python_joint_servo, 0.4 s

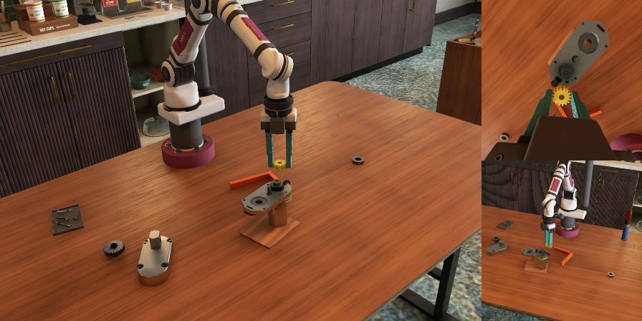R joints 0 34 87 -18 70 26, 448 -1 161, -1 2 -100, -72 -69 -1, 33. Camera 1208 -676 737, -70 52 -49, 61 79 -5
arm.servo_j([0.009, 0.596, 1.512, -0.321, 1.219, 0.454])
arm.gripper.move(0.033)

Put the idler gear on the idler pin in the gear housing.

arm.servo_j([0.115, 0.673, 1.358, -0.370, 1.309, 0.501])
arm.gripper.move(0.000)
